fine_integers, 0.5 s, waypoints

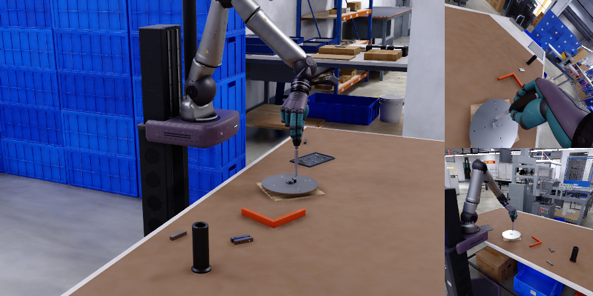R 459 -97 186, 2 -10 -99, 8 -99 10, 20, tips 16 30 124, 23 63 125, 7 67 124, -10 43 56, -22 42 51. Base. Camera 1031 -1799 682, -42 86 -29, 90 44 -1
45881,-9654,18618,30359,1190,193,1986,1594,3033,12367,2251,6346,12494,707,6692,12433,-1007,4260,5588,-2196,4189,5101,0,0,0

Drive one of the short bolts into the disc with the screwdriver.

45885,-9578,18407,30364,1193,184,512,1794,5833,11267,2088,5189,12134,546,5012,11648,-1036,4261,5566,-2157,4196,5114,6,15,1
